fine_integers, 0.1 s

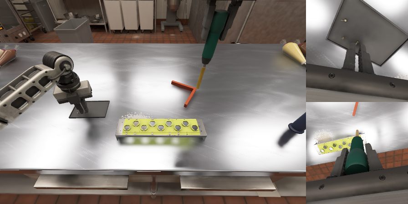R 484 -153 321, 2 1 -100, 0 -100 -1, 34. L 491 284 28, 0 0 -100, 34 -94 0, 8. Base. Head 0 45. Camera 122 0 442, 71 0 -71, 0 -100 0
48436,-15253,32112,-31352,27,-356,3432,49108,28386,2802,-30954,-5362,-11,807,0,0,0,15,7839

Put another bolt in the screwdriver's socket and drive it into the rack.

48414,-15249,32214,-31348,22,-362,2461,49008,28485,2802,-31000,-5092,-11,1860,5,1,-1,12,7830
